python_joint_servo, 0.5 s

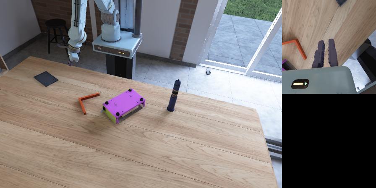R joints 2 35 -5 128 -91 15 -54, 504 -100 158, 26 -31 -92, -76 -65 0, 11. Torso joints 566. Base. Camera 1326 542 825, -71 -14 -69, -26 96 7
arm.servo_j([0.028, 0.603, -0.095, 2.231, -1.596, 0.269, -0.944])
arm.gripper.move(0.011)
torso.move(0.566)
base.move(0.000, 0.000, 0.000)

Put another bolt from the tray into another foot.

arm.servo_j([0.506, 0.664, 0.236, 2.113, -1.135, 0.357, -1.732])
